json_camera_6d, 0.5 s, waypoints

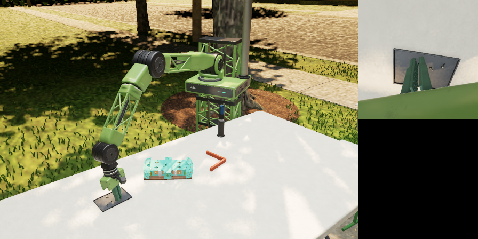R -271 365 1342, 18 93 33, -46 37 -81, 6. Base. Camera 1641, -2 -91 -41
{"arm": {"position": [-0.271, 0.365, 1.342], "rotation": [0.870, 0.008, -0.493, -0.460, 0.373, -0.806], "gripper": 0.006}, "base": [0.000, 0.000, 0.000]}

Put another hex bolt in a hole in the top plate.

{"arm": {"position": [-0.217, 0.270, 1.408], "rotation": [0.682, -0.464, -0.566, -0.413, 0.394, -0.821], "gripper": 0.001}, "base": [0.000, 0.000, 0.000]}
